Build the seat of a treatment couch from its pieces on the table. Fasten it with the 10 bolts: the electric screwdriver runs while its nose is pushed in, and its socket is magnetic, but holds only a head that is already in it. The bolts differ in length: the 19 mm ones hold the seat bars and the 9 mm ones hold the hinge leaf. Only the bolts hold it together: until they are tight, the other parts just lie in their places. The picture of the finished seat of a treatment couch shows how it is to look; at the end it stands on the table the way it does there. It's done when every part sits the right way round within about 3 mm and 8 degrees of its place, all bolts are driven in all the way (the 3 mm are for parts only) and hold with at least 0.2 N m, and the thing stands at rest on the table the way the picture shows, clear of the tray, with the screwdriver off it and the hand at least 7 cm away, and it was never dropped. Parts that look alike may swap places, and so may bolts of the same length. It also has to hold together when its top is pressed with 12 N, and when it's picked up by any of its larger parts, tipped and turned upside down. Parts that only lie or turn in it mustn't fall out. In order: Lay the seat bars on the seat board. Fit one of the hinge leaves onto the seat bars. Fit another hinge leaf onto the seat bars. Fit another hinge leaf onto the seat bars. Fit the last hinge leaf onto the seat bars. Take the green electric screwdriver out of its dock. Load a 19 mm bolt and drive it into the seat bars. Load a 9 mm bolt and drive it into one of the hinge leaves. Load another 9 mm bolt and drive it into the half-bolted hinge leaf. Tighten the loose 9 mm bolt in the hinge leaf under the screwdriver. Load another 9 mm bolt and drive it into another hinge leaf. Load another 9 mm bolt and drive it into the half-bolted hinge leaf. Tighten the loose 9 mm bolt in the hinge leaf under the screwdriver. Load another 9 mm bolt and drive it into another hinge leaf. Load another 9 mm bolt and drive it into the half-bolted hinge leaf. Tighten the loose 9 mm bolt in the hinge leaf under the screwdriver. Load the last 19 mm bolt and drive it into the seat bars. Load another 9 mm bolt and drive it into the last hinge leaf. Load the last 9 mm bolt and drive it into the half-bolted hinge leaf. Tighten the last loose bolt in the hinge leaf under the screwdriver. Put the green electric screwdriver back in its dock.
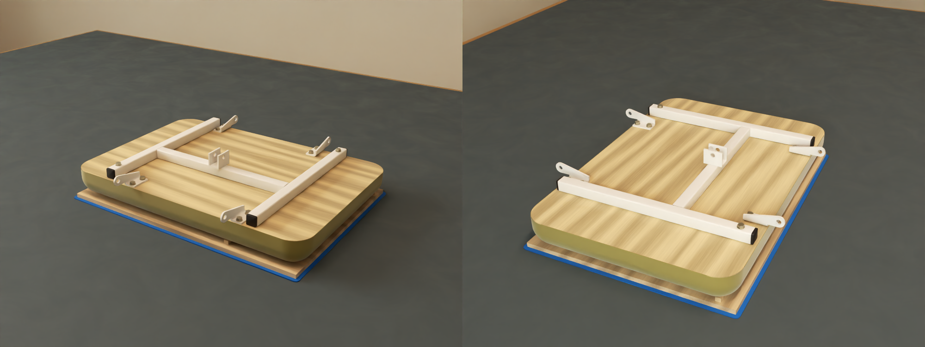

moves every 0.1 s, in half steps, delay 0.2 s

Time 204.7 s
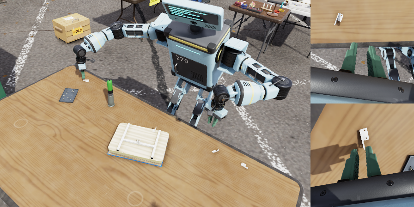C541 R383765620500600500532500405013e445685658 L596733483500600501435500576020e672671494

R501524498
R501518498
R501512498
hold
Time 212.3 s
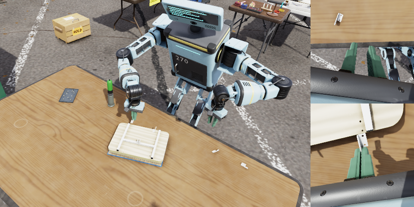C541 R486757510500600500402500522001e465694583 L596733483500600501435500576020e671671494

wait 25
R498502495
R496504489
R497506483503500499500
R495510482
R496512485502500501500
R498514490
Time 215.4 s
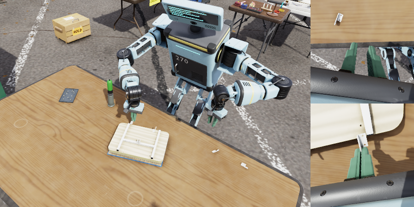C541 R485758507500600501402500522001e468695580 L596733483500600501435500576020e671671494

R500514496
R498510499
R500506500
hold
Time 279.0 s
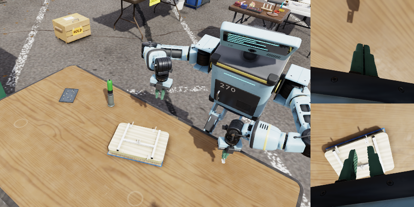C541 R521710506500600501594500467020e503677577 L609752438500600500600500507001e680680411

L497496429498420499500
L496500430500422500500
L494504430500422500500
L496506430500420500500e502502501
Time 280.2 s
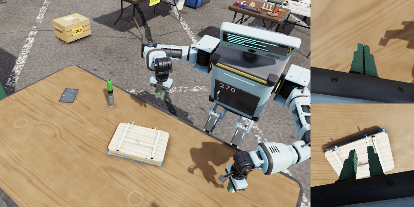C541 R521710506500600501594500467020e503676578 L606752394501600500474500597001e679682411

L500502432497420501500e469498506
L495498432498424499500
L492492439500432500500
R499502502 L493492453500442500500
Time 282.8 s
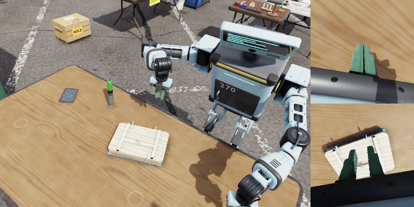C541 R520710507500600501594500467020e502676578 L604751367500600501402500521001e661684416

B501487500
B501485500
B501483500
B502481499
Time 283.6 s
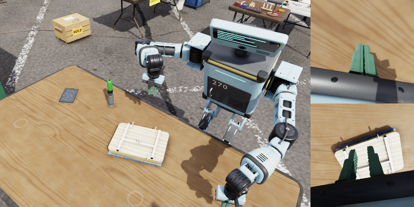C541 R508710513500600501594500467020e489676586 L591751374500600501402500521001e648684423

B503472500
B503470500
B503469499
B503467499
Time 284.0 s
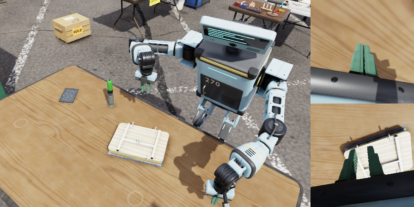C541 R499710519500600501594500467020e481676590 L582751379500600501402500521001e640684428

B503466500
B503465500
B503464499
B503463499
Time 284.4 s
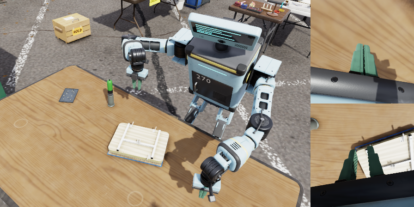C541 R485710527500600501594500467020e465676600 L568751387500600501402500521001e624684437

B503462500
B504461500
B504461500
B503461499
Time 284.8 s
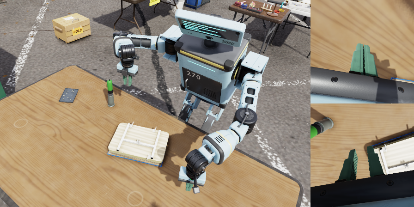C541 R470710535500600501594500467020e451676608 L553751396500600501402500522001e609684445

B503460499
B504460500
B504460500
B503461499
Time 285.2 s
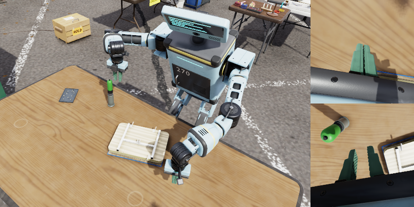C541 R455710544500600501594500466020e436676617 L538751405500600501402500522001e594684454

B503461499
B504461500
B504462500
B503462499
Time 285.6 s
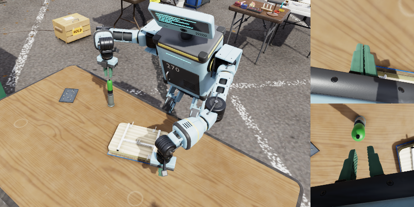C541 R440710553500600501594500466020e420676626 L522751413500600501402500522001e579684463

B503463499
B503465500
B503466500
B503467500
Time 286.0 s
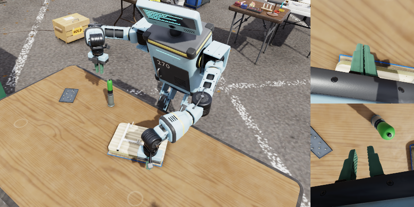C541 R427710561500600501594500466020e410676633 L509751421500600501402500522001e568684469

B503468500
B503469499
B503471499
B502473500
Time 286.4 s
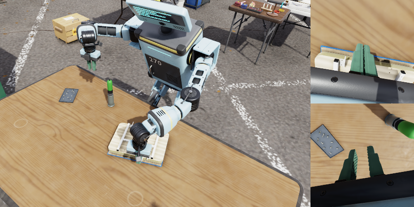C541 R414710568500600501594500466020e397676640 L496751428500600501402500522001e555684476

B502475500
B502477500
B502478500
B502480500
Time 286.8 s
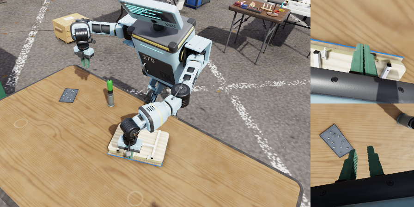C541 R403710575500600501594500466020e386676646 L485751434500600501403500522001e544684482

B502482499
B501485499
B501487500
B501489500
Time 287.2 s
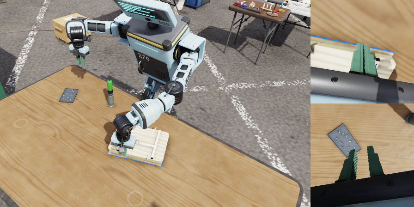C541 R395710579500600501594500466020e379676651 L477751439500600501403500522001e536684487

B501491500
B500493500
B500496500
hold
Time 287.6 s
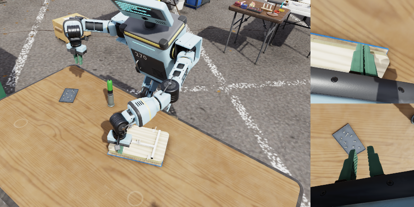C541 R391710582500600501594500466020e374676654 L473751441500600501403500522001e532684489

hold
R501500498
hold
hold
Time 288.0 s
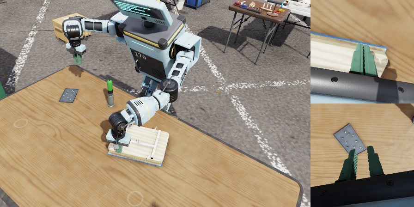C541 R391710582500600501594500466020e374676654 L472751442500600501403500522001e531684490

hold
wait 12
L503500499
L503502499
L503510499500498500500
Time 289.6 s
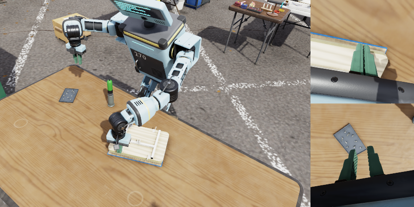C541 R390710582500600501594500466020e373676654 L472751442500600501403500522001e531684490

L503516499
L503520497500498500500
L503522499
L502518501
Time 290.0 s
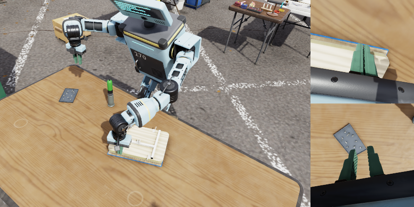C541 R391710582500600501594500466020e373676654 L473754441500600501402500521001e531685490

L502512501
hold
hold
hold
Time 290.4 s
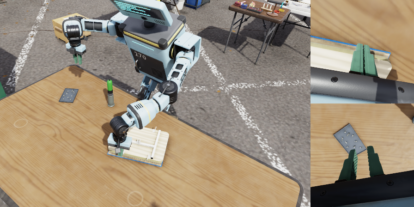C541 R391710582500600501594500466020e373676654 L473757441500600501402500521001e531687491

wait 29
L500502504
L500504509
L501506513
L502506521499500502500
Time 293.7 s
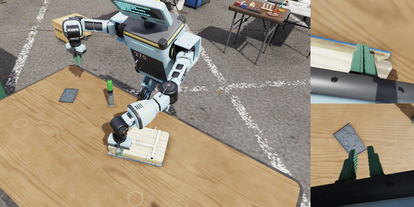C541 R390710582500600501594500466020e373676654 L473757442500600501402500521001e531687490

L502508521
L502512516499502502500
L500514509
L499512502
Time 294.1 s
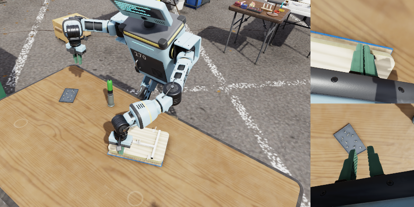C541 R391710582500600501594500466020e373676654 L474759446499600500402499522001e536688489

L500508500
hold
L500502500
hold
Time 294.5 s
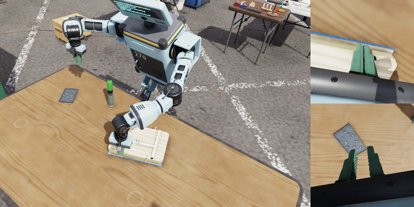C541 R391710582500600501594500466020e373676654 L474761447499600500402499522001e537689489

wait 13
L500500500500500500514
L500500500500500500508
hold
hold
hold
hold
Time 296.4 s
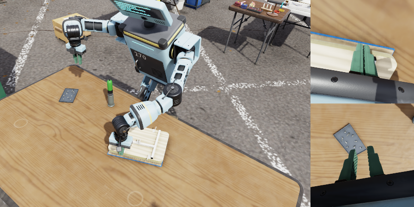C541 R391710582500600501594500466020e373676654 L474761447499600500402499522007e536689489

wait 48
L500496500
L499488502
L494476504
L490468509500502500513
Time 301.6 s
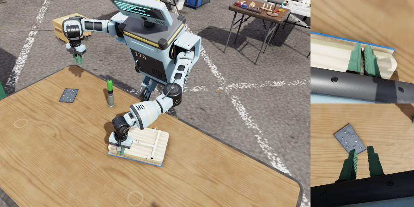C541 R391710582500600501594500466020e373676654 L474761447499600500402499522007e536689489

L477460522500504500500
L466454537500506500533e490472498
L453456556500508500500
L446458566501510498526
